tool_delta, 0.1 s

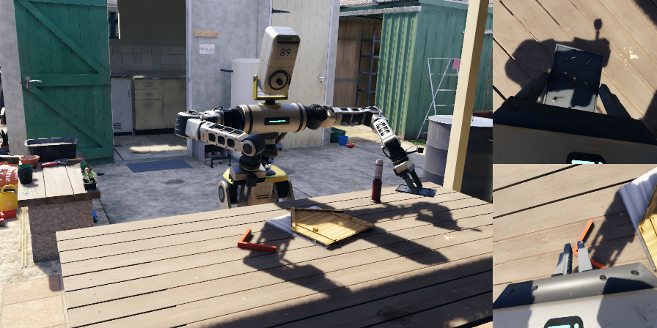R 1 501 1468, -14 94 32, 91 -1 42, 12. L 714 553 1799, 50 82 -28, -49 0 -87, 96. Base. Camera 666, 1 25 97, 100 -3 0

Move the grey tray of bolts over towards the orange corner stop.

R500500500500500500500 L491533488492500510490 B500500500
